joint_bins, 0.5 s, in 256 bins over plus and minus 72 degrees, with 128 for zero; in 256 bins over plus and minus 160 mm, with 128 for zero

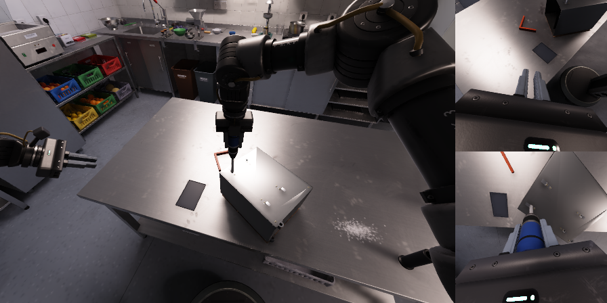R joints 113 -2 -116 80 -67 27 -8, 559 -22 1111, 1 0 -100, 0 -100 0, 37. L joints 96 82 -106 96 -42 32 -140, 507 457 1078, 36 -65 -67, -93 -33 -19, 12. Torso joints 835. Base. Camera 130 0 1531, 68 0 -73, -1 -100 0

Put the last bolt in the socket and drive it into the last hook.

127 128 128 128 128 128 128 1 128 128 128 128 128 128 128 29 128 128 128 128
